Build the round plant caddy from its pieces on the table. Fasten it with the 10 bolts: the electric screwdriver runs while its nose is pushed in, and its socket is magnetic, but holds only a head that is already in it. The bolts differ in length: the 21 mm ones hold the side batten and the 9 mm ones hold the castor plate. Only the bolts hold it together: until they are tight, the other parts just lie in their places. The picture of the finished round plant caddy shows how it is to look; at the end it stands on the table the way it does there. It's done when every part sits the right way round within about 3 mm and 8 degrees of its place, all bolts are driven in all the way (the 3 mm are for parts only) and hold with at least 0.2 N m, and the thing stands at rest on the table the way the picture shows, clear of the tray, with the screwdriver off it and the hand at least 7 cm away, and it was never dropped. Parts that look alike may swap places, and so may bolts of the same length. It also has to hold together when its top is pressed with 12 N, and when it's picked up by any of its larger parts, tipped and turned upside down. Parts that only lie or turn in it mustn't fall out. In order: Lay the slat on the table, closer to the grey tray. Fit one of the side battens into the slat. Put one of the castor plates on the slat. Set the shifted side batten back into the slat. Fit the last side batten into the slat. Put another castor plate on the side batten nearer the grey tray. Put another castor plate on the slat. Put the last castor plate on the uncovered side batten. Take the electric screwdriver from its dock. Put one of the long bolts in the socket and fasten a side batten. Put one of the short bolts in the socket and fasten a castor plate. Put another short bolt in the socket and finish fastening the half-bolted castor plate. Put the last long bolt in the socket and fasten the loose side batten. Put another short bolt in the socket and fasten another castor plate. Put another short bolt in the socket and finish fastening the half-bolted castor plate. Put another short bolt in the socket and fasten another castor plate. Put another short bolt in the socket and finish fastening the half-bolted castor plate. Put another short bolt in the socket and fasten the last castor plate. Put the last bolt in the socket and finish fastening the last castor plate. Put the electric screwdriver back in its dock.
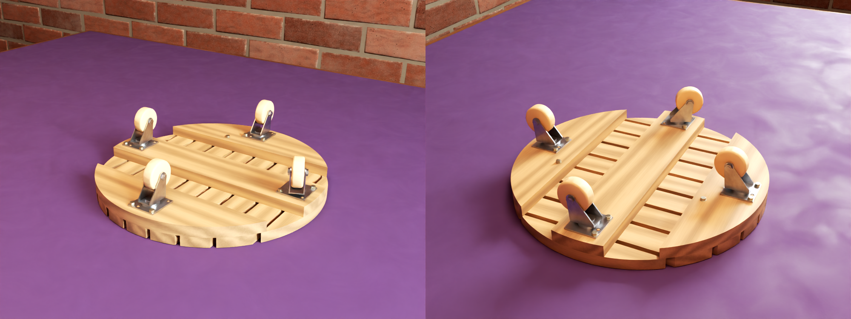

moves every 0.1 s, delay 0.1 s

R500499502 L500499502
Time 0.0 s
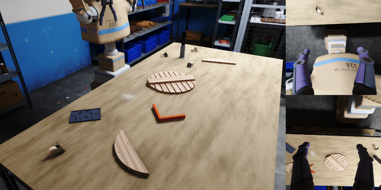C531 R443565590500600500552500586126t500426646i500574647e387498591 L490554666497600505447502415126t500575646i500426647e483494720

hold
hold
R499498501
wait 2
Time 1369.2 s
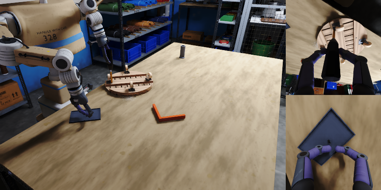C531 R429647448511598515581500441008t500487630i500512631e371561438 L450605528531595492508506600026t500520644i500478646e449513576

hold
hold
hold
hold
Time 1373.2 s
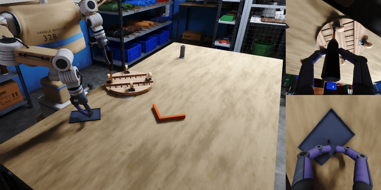C531 R429647448511598515581500441008t500487630i500512631e371561438 L451607528531595492507506600026t500520644i500478646e451517575

L499502501
hold
hold
hold
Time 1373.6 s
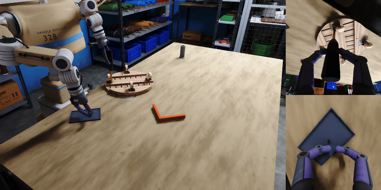C531 R429647448511598515581500441008t500487630i500512631e371561438 L450607528531595492508506600026t500520644i500478646e451517575

L500501502500500500500
hold
L499502502
hold
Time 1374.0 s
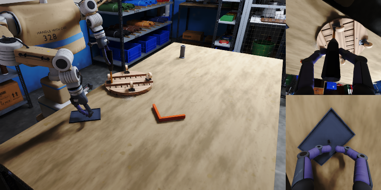C531 R429647448511598515581500441008t500487630i500512631e371561438 L451607528532595493507505600026t500520644i500478646e451517575

hold
hold
hold
hold
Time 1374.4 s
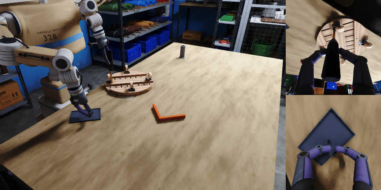C531 R429647448511598515581500441008t500487630i500512631e371561438 L450607528532595493507505600026t500520644i500478646e451517575

hold
hold
hold
hold
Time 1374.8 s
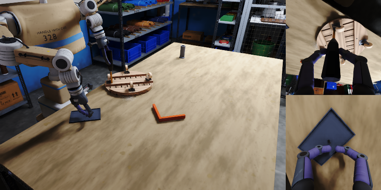C531 R429647448511598515581500441008t500487630i500512631e371561438 L450607528532595493507505600026t500520644i500478646e451517575

hold
hold
hold
hold
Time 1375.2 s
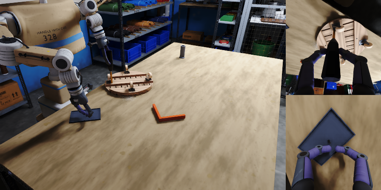C531 R429647448511598515581500441008t500487630i500512631e371561438 L450607528532595493507505600026t500520644i500478646e451517575

hold
hold
hold
hold
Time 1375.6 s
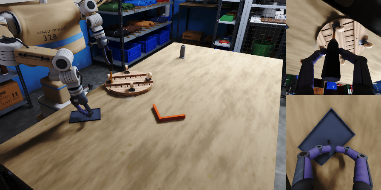C531 R429647448511598515581500441008t500487630i500512631e371561438 L450607528532595493507505600026t500520644i500478646e451517575

hold
hold
hold
hold
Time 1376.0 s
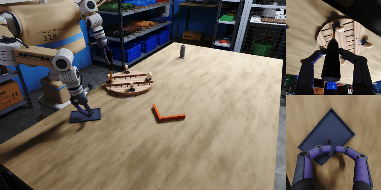C531 R429647448511598515581500441008t500487630i500512631e371561438 L450607528532595493507505600026t500520644i500478646e451517575

hold
hold
hold
hold
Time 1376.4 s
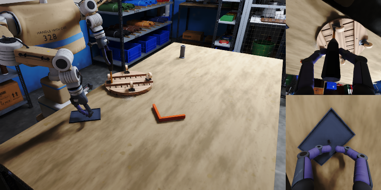C531 R429647448511598515581500441008t500487630i500512631e371561438 L450607528532595493507505600026t500520644i500478646e451517575

hold
hold
hold
hold
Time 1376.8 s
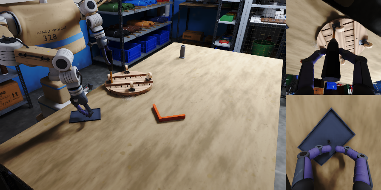C531 R429647448511598515581500441008t500487630i500512631e371561438 L450607528532595493507505600026t500520644i500478646e451517575

hold
hold
hold
hold
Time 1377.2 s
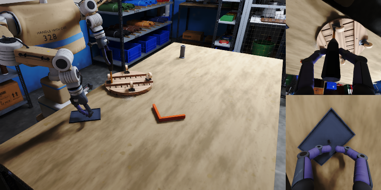C531 R429647448511598515581500441008t500487630i500512631e371561438 L450607528532595493507505600026t500520644i500478646e451517575

hold
hold
hold
hold
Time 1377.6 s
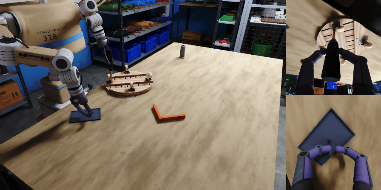C531 R429647448511598515581500441008t500487630i500512631e371561438 L450607528532595493507505600026t500520644i500478646e451517575

hold
hold
R499498502500499500500
R499497502500498500500
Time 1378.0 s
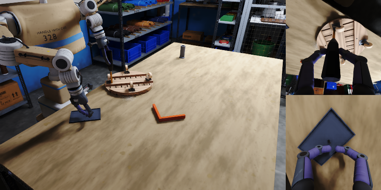C531 R429647448511598515581500441008t500487630i500512631e371561438 L450607528532595493507505600026t500520644i500478646e451517575

R499496503499495501500e506494503
R499495503499492501500
R499495504500490500500e507491505
R499495504500488500500
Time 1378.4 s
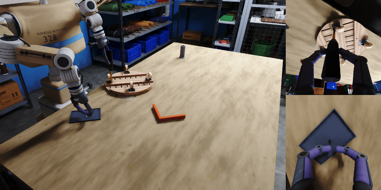C531 R429646448509598515585501447008t500487630i500512631e372559438 L450607528532595493507505600026t500520644i500478646e451518575

R498496504499485500500
R498499504500484500500
R498499504500484500500
R498501504500486500500
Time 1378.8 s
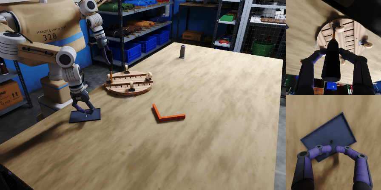C531 R428645449506598517594500466008t500487630i500512631e375556440 L450607528532595493507505600026t500520644i500478646e451517575

R498501504500488500500 L500502502
R498501503500490500500
R499501503500493500500
R499501503500496500500
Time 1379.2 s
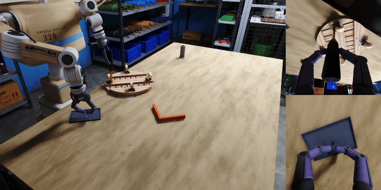C531 R428646450502598518599500485008t500487630i500512631e377556442 L450608528532595493507505600026t500520644i500478646e451517575

R499500502500498500500
hold
hold
hold
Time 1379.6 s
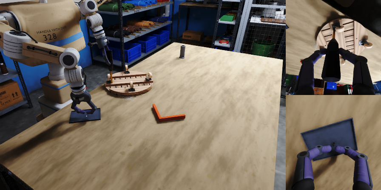C531 R428647450502598518599500489008t500487630i500512631e377556442 L450608528532595493507505600026t500520644i500478646e451517575

hold
hold
hold
hold
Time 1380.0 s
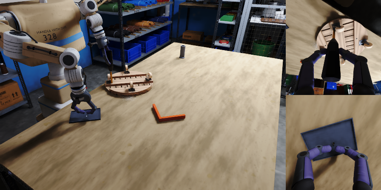C531 R428647450502598518599500489008t500487630i500512631e377556442 L450608528532595493507505600026t500520644i500478646e451517575

hold
hold
hold
hold
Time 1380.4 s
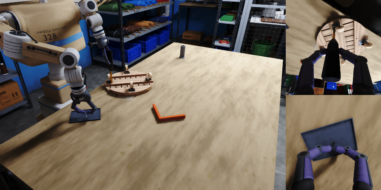C531 R428647450502598518599500489008t500487630i500512631e377556442 L450608528532595493507505600026t500520644i500478646e451517575

hold
hold
hold
hold
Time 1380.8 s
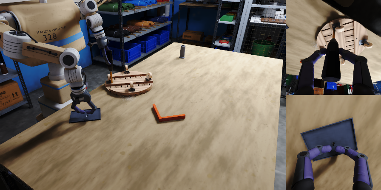C531 R428647450502598518599500489008t500487630i500512631e377556442 L450608528532595493507505600026t500520644i500478646e451517575

hold
hold
hold
R499499502
